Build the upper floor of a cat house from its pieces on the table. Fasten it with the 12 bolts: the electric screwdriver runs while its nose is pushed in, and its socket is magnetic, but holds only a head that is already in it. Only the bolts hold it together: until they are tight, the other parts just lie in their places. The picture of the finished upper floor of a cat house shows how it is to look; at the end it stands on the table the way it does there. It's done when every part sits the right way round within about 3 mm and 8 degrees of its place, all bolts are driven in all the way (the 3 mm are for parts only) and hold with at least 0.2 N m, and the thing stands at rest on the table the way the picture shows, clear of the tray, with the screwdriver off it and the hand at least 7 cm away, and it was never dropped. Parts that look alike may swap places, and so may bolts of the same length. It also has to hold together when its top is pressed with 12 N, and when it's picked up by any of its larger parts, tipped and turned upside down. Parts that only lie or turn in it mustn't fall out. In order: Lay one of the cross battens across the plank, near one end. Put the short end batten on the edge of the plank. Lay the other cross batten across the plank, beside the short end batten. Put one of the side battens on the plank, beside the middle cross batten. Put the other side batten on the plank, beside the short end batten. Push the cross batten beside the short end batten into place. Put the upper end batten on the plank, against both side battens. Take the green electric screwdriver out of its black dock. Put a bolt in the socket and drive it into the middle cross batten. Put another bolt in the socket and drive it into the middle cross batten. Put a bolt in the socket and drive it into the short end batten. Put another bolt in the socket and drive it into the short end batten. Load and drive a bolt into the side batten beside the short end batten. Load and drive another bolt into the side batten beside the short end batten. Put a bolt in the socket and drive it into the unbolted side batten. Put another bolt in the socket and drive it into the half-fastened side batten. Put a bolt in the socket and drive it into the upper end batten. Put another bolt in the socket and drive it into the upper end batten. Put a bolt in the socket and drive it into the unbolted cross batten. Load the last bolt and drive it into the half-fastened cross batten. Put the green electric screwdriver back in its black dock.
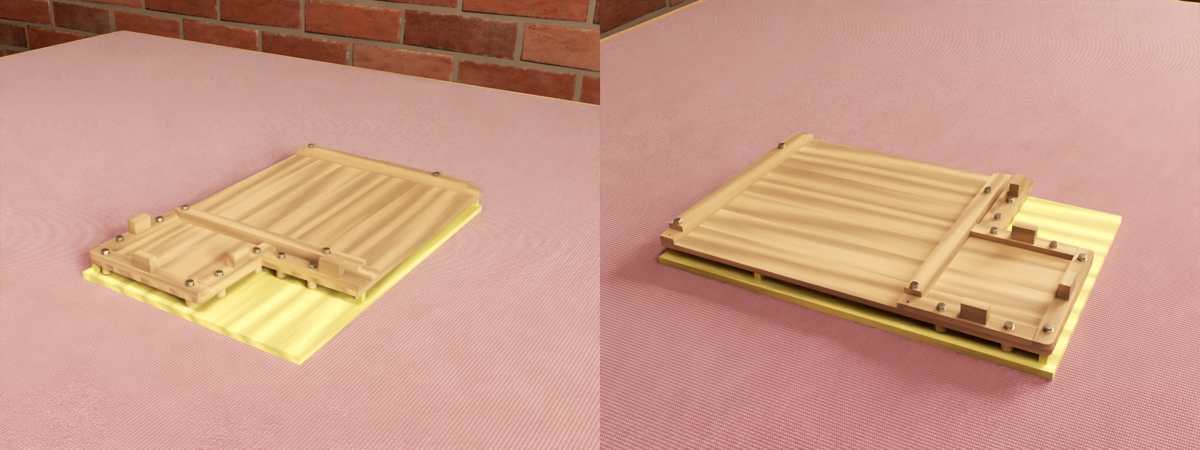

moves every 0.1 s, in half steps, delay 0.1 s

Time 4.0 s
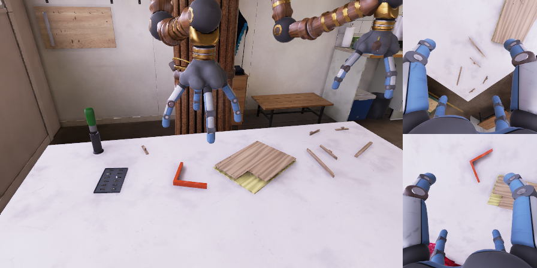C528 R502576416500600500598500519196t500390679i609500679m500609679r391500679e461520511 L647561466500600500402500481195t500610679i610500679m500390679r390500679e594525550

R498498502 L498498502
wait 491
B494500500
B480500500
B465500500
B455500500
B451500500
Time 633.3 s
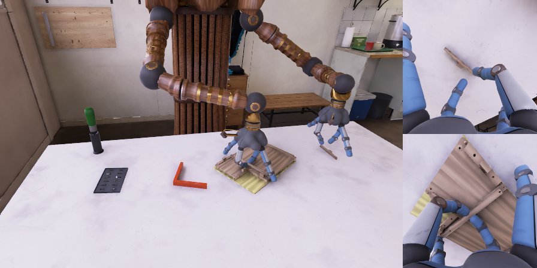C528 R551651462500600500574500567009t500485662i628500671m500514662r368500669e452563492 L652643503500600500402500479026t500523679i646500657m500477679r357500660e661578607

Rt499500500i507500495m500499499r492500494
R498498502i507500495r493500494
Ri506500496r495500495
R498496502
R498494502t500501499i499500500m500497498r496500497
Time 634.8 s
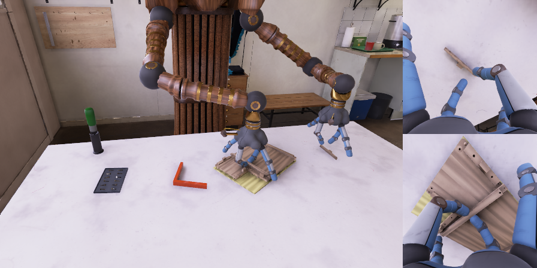C528 R551650462500600500574500567010t500485663i631500668m500514662r368500669e452563492 L652643503500600500402500479026t500523679i646500657m500477679r357500660e661578607

Ri502500498r497500498
Ri502500498r497500498
Rr498500499
Ri502500499m500498499
hold
hold
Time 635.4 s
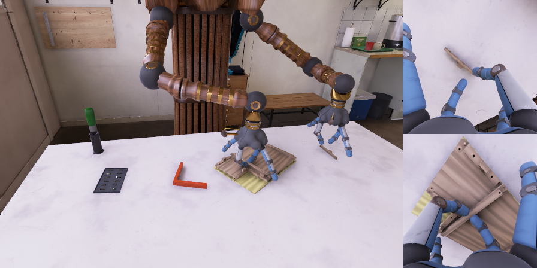C528 R551650462500600500574500567010t500485663i635500666m500514662r365500666e452563492 L652643503500600500402500479026t500523679i646500657m500477679r357500660e661578607

hold
Rr499500499
Ri501500499
hold
Rt500501500r499500499
Ri501500499m501499499r499500499
hold
Ri501500499r498500499
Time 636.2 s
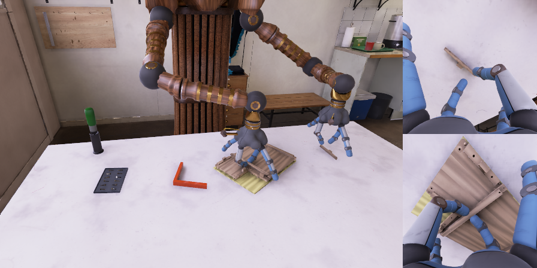C528 R551650462500600500574500567010t500485663i637500665m500514662r363500665e452563492 L652643503500600500402500479026t500523679i646500657m500477679r357500660e661578607

Ri502500499r498500499
Rt500500499i503500498m500499500r498500499
Rr498500499
Ri502500498r498500498
hold
Rt500502499i500500501m500498498
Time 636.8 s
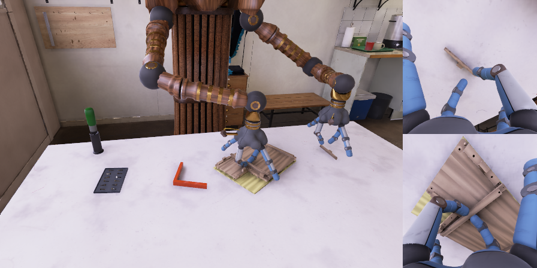C528 R551650462500600500574500567011t500484663i640500662m500515663r359500662e452563492 L652643503500600500402500479026t500523679i646500657m500477679r357500660e661578607

Ri497500503r503500502
Ri495500504r504500503
Ri496500503m500497498r505500504
Ri497500502r505500504
Ri496500503r505500504
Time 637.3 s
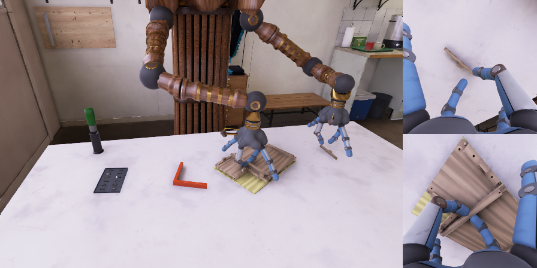C528 R551650462500600500574500567010t500485662i637500665m500514662r363500664e452563492 L652643503500600500402500479026t500523679i646500657m500477679r357500660e661578607

Ri496500503r504500503
Ri496500502r503500502
Ri498500501
Rm500498499
Rr499500499
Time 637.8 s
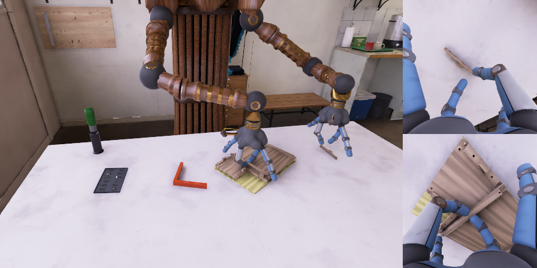C528 R551650462500600500574500567010t500485662i631500669m500514662r369500669e452563492 L652643503500600500402500479026t500523679i646500657m500477679r357500660e661578607

Ri501500499
Rr498500499
Ri502500499r498500499
Ri503500499r498500499
Rt500501500i503500499r498500499
Ri501500499r498500498
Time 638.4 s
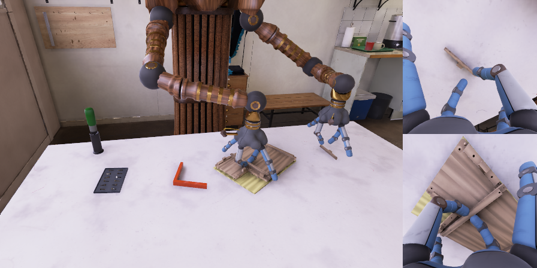C528 R551650462500600500574500567010t500485662i636500666m500514662r366500667e452563492 L652643503500600500402500479026t500523679i646500657m500477679r357500660e661578607

Ri505500496m500499499
Rt500501499r498500498
Ri507500494r497500498
Ri505500496m500499500r497500498
Rr497500498
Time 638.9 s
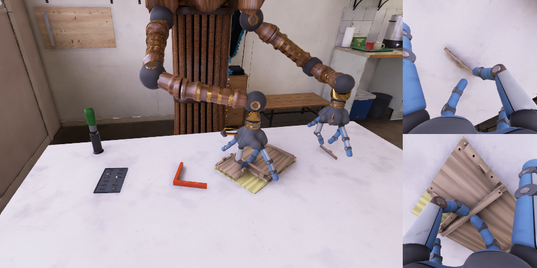C528 R551650462500600500574500567010t500485663i639500664m500515662r362500664e451563492 L652643503500600500402500479026t500523679i646500657m500477679r357500660e661578607

hold
hold
Ri501500499r499500499
Ri501500499m500499499
Rt500499500r499500499
Rr499500499
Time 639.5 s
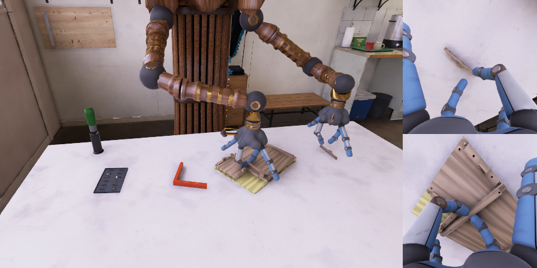C528 R551650462500600500574500567011t500485663i641500662m500515663r360500662e451563492 L652643503500600500402500479026t500523679i646500657m500477679r357500660e661578607

Ri503500497r499500499
Rt500502499m500498499
Rt500504498i501500499m500496497r504500503
Ri498500501r507500506
Rt500502499i498500502r508500506
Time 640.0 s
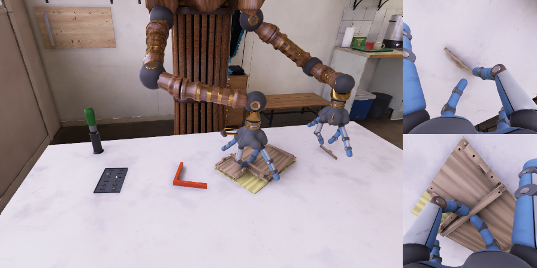C528 R551650462500600500574500567010t500484663i640500663m500514662r359500661e451563492 L652643503500600500402500479026t500523679i646500657m500477679r357500660e661578607

Rm500498499r508500505
Rt500501499i503500498r503500502
Ri504500496m500499500r499500499
Ri504500496r496500497
Rt500501500r495500497
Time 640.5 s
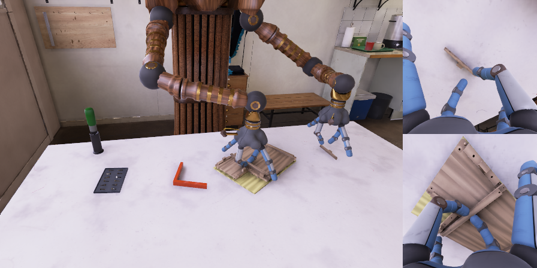C528 R551650462500600500574500567010t500485662i637500666m500514662r367500668e451563492 L652643503500600500402500479026t500523679i646500657m500477679r357500660e661578607

Rt500500501i501500499r495500497
Ri501500500m500499499r496500497
Rt500500499i501500499r497500498
Ri501500499r497500498
Ri502500498r498500498
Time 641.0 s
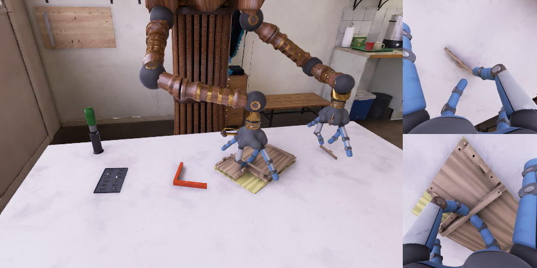C528 R551650462500600500574500567011t500484664i640500662m500514663r361500664e451563492 L652643503500600500402500479026t500523679i646500657m500477679r357500660e661578607

Rt500501500i506500495r497500498
hold
Rt500502499i504500497m499498499r497500497
Ri501500499r499500499
Rt500501499m500499499
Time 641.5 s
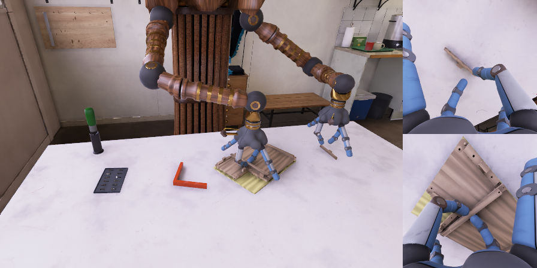C528 R551650462500600500574500567010t500485663i641500662m500514662r359500662e451563492 L652643503500600500402500479026t500523679i646500657m500477679r357500660e661578607

Ri501500499r497500497
Ri499500500
Ri499500500r496500496
Rm500499500r494500495
Ri502500499
hold
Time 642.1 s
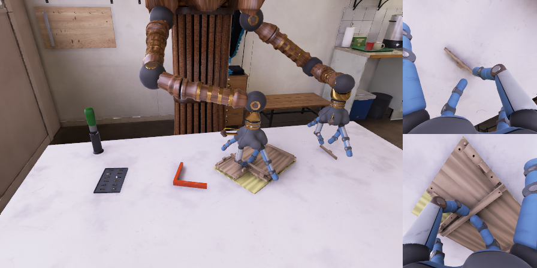C528 R551650462500600500574500567010t500485663i640500662m500515662r363500665e451563492 L652643503500600500402500479026t500523679i646500657m500477679r357500660e661578607

hold
Rr497500497
Ri501500499
Ri502500498
hold
Ri500500499
